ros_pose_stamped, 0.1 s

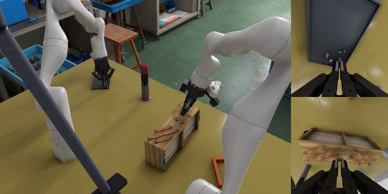R 414 -7 190, -17 29 -94, -94 -34 7, 6. L 491 580 30, -13 -24 -96, 88 -48 0, 3. Camera -348 -544 945, 57 56 -60, 68 -73 -4
right_pose: {position: {x: 0.4142, y: -0.0073, z: 0.1896}, orientation: {x: -0.803, y: 0.569, z: 0.158, w: 0.071}}
right_gripper: {position: 0.0059}
left_pose: {position: {x: 0.4906, y: 0.5799, z: 0.0301}, orientation: {x: 0.852, y: 0.505, z: -0.119, w: 0.072}}
left_gripper: {position: 0.0026}

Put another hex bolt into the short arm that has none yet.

right_pose: {position: {x: 0.4142, y: -0.0073, z: 0.1886}, orientation: {x: -0.803, y: 0.570, z: 0.158, w: 0.071}}
right_gripper: {position: 0.0034}
left_pose: {position: {x: 0.4907, y: 0.5798, z: 0.0298}, orientation: {x: 0.852, y: 0.505, z: -0.119, w: 0.072}}
left_gripper: {position: 0.0035}
